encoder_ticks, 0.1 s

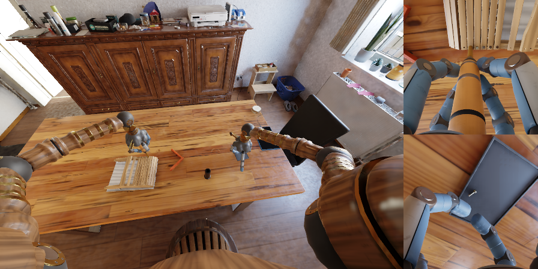R joints 62 60 -112 84 60 -68 135, 623 -376 35, -1 0 -100, -19 -98 0, 9, tips 0 -14 163, 146 0 157, 0 14 163, -144 0 159. L joints 54 71 -106 93 70 -75 -6, 678 303 178, 1 -1 -100, -63 78 -2, 24, tips 0 26 179, 22 -11 177, -4 -18 176, -17 4 176. Torso joints 514. Base. Camera 112 -11 991, 61 -9 -79, -14 -99 0
2755,2729,773,3008,2730,1270,3584,9,0,-14,163,146,0,157,0,14,163,-144,0,159,2662,2860,841,3111,2840,1197,1977,24,0,26,179,22,-11,177,-4,-18,176,-17,4,176,514,0,0,2048

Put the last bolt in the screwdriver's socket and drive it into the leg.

2754,2728,773,3006,2729,1271,3583,9,0,-14,163,146,0,158,0,14,163,-147,0,157,2665,2866,829,3121,2825,1211,1991,8,1,16,175,15,5,174,0,-15,174,-14,0,174,515,0,0,2048
